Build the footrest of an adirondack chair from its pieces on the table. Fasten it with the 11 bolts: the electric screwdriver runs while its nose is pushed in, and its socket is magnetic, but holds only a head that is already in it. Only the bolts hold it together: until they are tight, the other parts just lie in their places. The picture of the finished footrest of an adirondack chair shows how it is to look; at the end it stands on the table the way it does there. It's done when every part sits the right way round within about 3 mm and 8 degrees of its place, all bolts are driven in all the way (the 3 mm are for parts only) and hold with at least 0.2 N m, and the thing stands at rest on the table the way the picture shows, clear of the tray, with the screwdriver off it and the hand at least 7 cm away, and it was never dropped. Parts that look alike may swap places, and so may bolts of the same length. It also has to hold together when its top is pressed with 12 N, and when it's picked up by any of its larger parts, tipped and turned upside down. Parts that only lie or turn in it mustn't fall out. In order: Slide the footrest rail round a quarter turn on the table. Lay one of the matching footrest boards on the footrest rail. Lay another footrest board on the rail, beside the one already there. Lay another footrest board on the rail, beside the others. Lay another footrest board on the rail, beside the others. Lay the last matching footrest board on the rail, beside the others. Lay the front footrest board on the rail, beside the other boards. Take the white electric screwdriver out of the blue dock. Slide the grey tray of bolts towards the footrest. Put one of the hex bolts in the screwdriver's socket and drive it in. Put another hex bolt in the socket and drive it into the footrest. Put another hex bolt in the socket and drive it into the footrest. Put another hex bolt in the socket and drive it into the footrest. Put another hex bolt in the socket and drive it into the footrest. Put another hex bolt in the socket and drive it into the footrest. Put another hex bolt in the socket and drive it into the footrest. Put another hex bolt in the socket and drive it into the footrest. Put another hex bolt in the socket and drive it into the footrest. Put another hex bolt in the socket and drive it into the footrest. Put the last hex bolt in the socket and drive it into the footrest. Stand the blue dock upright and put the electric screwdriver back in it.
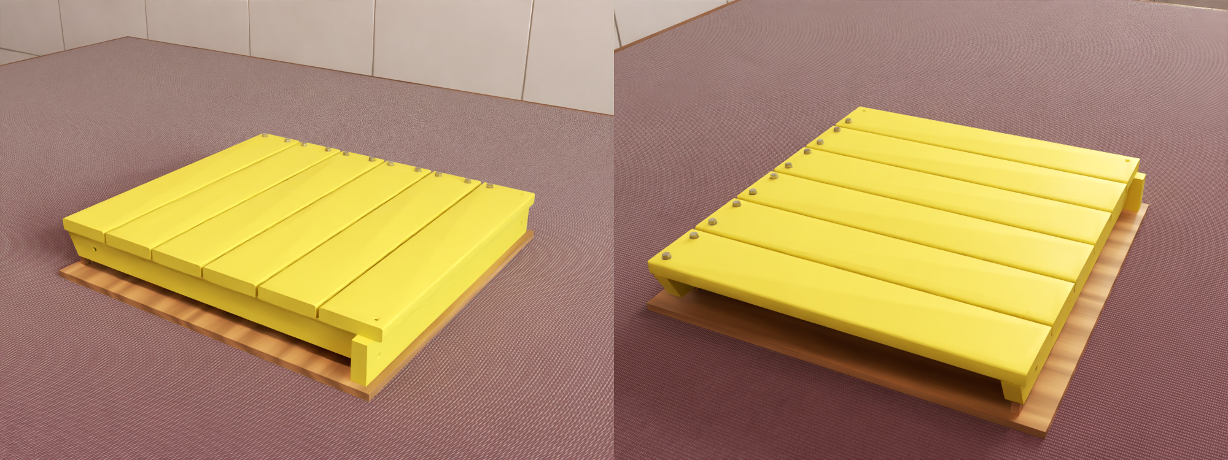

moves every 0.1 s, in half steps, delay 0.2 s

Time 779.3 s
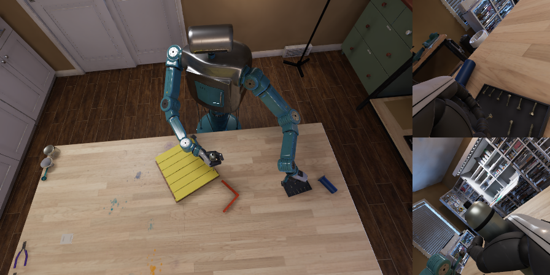C563 R509731339599498512512500401000t535563603i520537569m506536568e429731424 L608780318496600499402497518000t518459606i519446607m506455564e603733395

R488446534494500480500 L408498505504534544500
R484446538494498478500 L402502503502536548500
R484446540496498476500i502508488 L402504503502536548500
R486444540496500476500e494540528 L402506507504536548500
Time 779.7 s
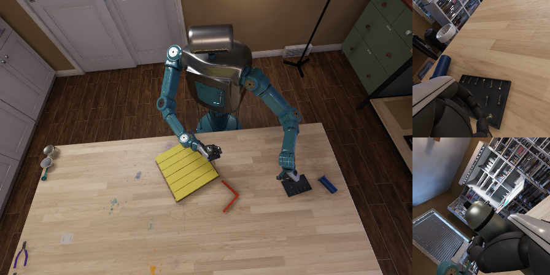C563 R507720345598485511511496401000t535563603i520537569m506536568e423735428 L590778320468595505413469538000t518459606i519446607m506455563e603736397

R488444538494500474500m499510488 L402508509504534548500
R488446538494498476500 L404506509502534548500
R488450540494498476500 L404506511502536546500
R484460540494496478500 L406502515502536546500
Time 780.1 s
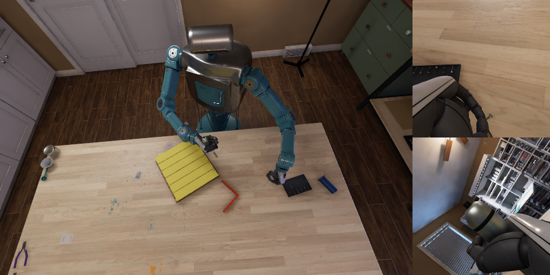C563 R504707354594468513510491401000t535563603i520537569m505536568e422743434 L568778322441578519441442556000t518459606i519446607m506455563e598742397

R480472542492492482500 L408500523504534546500
R474488544488488486500m500510488 L414498535504534546500
R468502546486486488500 L420496545502534546500
R464518544486482492500 L425494555502532544500
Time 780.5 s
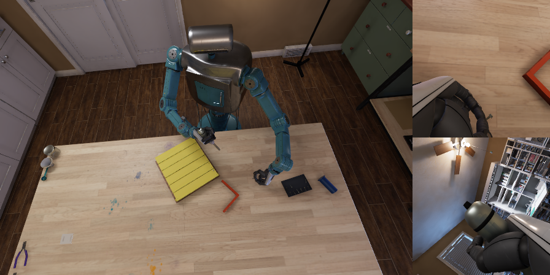C563 R499699363588456518512484402000t535563603i520537569m505536568e423749439 L547777326426555537479428566000t518459606i519446607m506455563e590748396

R462528544484480496500m501510488e492516520 L427490561504532544500
R460534544482478498500i501508488 L427488563504534544500
R460536546482478498500 L427486565502534544500
R462536544482478498500 L425486567502532544500
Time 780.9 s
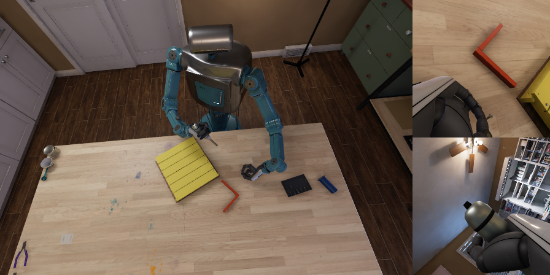C563 R491704372582453533523474406000t535563603i520537569m506536568e422754444 L531775339423530556519426565000t518459606i519447607m506455563e584754399

R462536544482478498500 L425486569504532544500
R464532542482478498500e490498502 L425484569504534544500
R466532540484478498500 L425484567502534544500e460518506
R476532532486482498500 L425484565502532542500
